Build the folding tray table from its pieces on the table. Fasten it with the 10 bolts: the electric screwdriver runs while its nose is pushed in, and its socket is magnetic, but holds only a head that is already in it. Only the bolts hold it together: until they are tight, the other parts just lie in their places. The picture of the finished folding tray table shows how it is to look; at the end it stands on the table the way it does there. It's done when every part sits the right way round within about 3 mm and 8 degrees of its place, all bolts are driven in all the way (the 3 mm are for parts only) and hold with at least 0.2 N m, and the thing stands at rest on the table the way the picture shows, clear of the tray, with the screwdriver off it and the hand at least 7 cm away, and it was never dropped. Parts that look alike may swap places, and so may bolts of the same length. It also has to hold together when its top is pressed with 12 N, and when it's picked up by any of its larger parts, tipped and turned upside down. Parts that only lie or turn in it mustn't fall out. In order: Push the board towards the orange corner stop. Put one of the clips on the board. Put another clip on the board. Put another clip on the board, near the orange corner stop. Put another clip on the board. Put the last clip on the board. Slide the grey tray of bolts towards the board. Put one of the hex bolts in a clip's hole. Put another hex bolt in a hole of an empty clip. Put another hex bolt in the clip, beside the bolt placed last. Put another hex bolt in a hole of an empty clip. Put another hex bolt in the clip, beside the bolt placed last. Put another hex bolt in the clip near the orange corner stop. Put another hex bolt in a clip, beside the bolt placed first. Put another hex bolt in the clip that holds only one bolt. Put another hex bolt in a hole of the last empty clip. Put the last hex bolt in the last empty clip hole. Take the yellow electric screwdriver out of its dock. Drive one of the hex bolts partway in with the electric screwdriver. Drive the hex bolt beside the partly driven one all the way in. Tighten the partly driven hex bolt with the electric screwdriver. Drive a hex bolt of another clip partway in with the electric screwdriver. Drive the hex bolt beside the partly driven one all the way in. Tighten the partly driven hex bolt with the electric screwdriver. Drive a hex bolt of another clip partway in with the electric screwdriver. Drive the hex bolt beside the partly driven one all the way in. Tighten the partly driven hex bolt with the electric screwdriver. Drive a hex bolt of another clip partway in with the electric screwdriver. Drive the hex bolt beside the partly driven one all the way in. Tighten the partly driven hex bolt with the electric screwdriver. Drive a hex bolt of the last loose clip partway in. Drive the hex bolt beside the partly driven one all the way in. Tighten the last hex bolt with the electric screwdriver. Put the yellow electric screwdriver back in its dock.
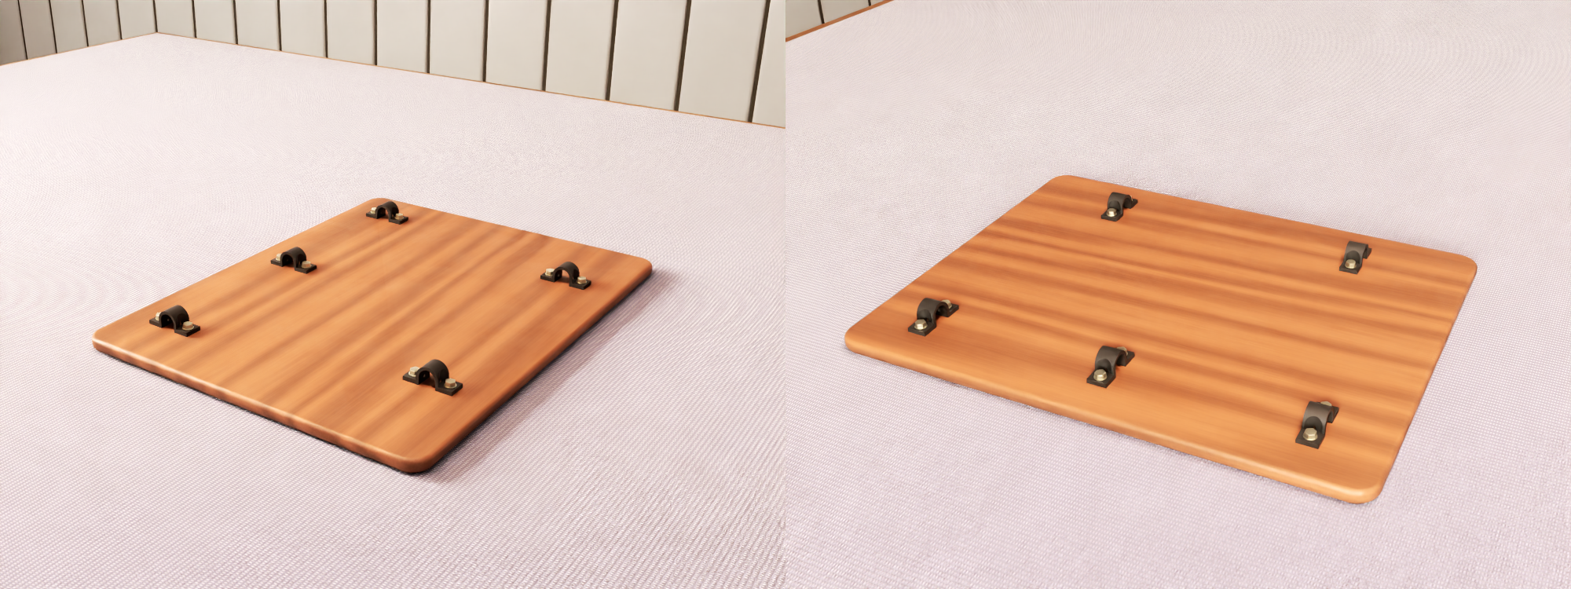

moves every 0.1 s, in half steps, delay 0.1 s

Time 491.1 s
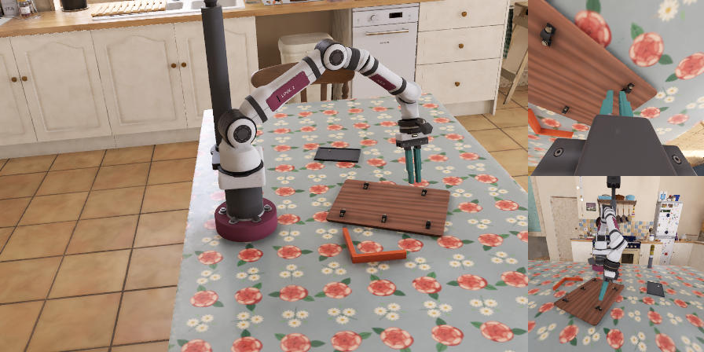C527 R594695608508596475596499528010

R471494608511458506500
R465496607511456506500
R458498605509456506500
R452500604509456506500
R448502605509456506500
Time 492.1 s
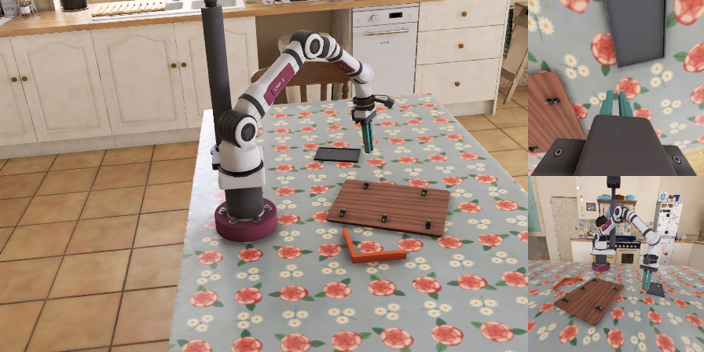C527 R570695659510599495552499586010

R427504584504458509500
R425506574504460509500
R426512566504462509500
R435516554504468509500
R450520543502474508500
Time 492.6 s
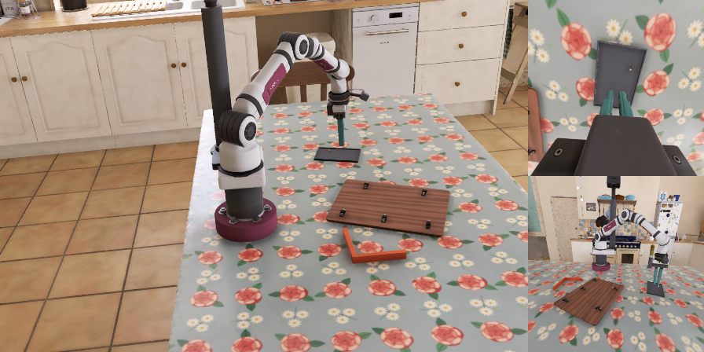C527 R550696679504600500516499599010

R467522527501484506500
R483522516503492504500
R493520506
R498514502
R500508500500500500500
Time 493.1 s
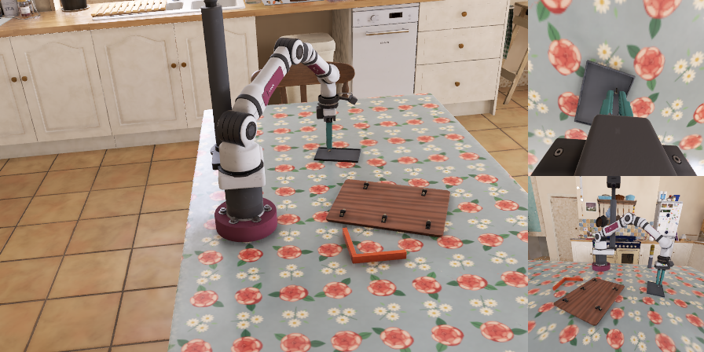C527 R542702686500600501503499600010

hold
hold
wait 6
R502504502
R504508501
R502510502
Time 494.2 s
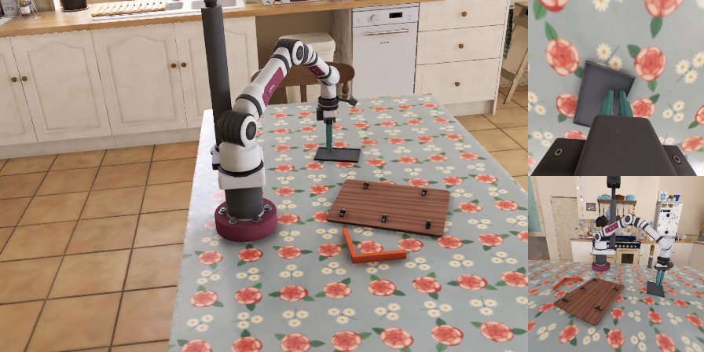C527 R542703686500600501503499600010

R500510502
R500510502
R500510500
R500508500
R498508500
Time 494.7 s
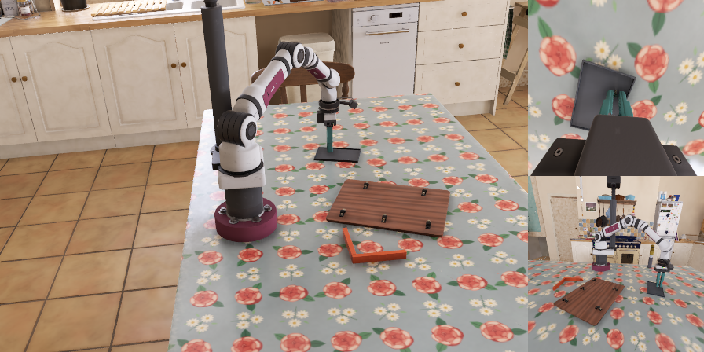C527 R543706686500600501503499600010

R500500500
hold
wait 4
R500500500500500500490
hold
hold
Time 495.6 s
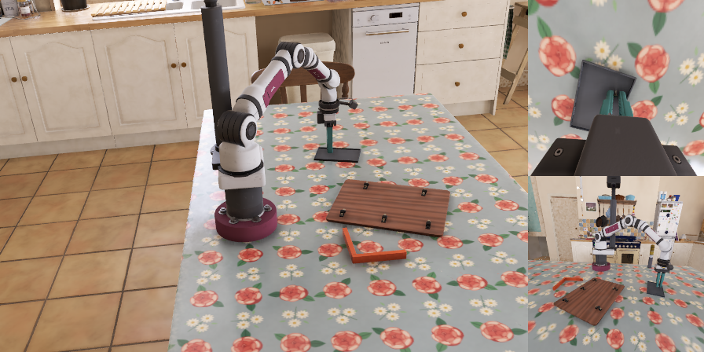C527 R543706686500600501503499600006

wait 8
R498496500
R498494502500502500500
R500490500500510500500
R500490500500522500500
R500490498500542500500
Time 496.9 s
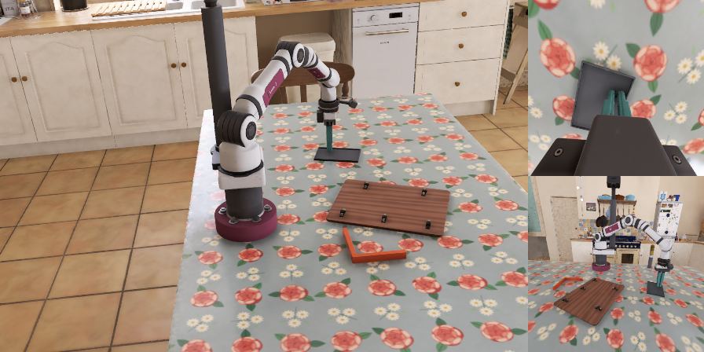C527 R543705686500600501506499600006

R498492498500556500500
R498496500500566500500
R500500500500570500500
R500504500500560500500
R500508500500546500500
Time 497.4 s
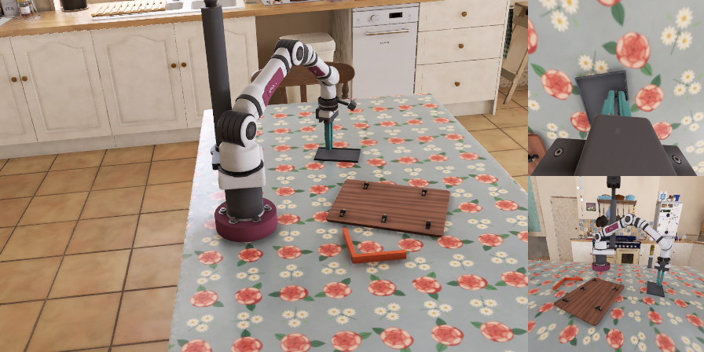C527 R542703686500600501554499584006

R500510502500528500500
R500510502500512500500
R500508500500504500500
R500506498
hold
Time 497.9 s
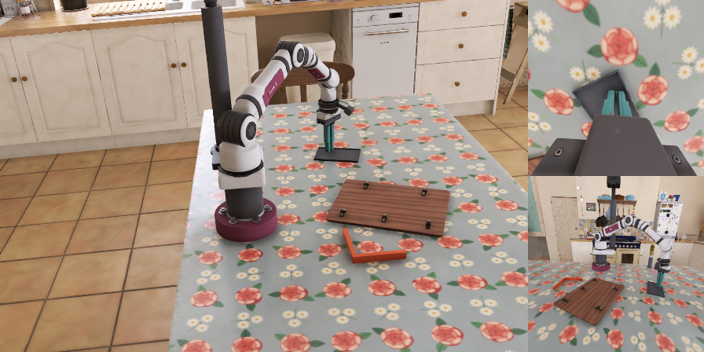C527 R542705686500600501572499570006

hold
R500500500
hold
hold
R500500500500500500514
R500500500500500500504
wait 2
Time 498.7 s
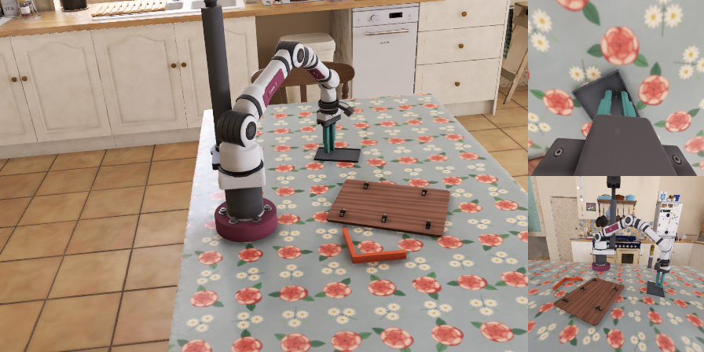C527 R542706686500600501572499569010

hold
R500498500
R500494500
R500490502
R500486502
R502488500
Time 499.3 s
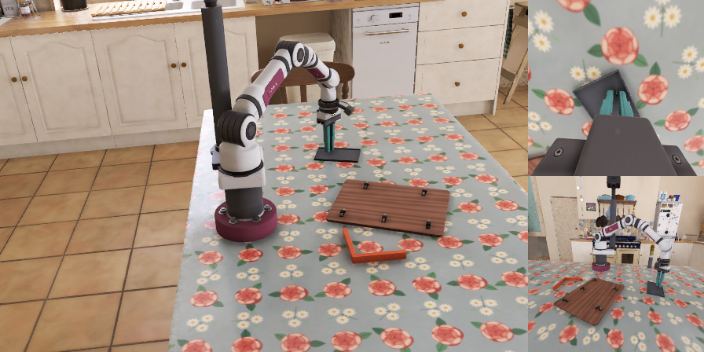C527 R542705686500600501572499569010

R500490498
hold
hold
hold
hold
hold
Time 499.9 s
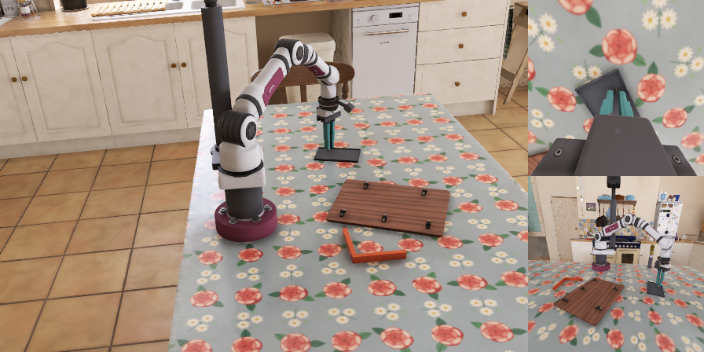C527 R542703686500600501572499569010

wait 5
R500494500
R500488500500500502500
R498482500505500505500
R498480502511500512500
R494480501519500521500
R492482500524498530500
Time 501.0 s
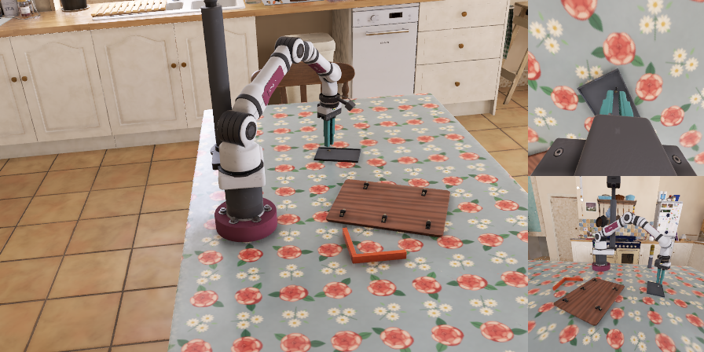C527 R542699686494600507572500569010

R490486502532498536500
R491490504539500541500
R493492507544500544500
R494490509546500546500
R496490509545500542500
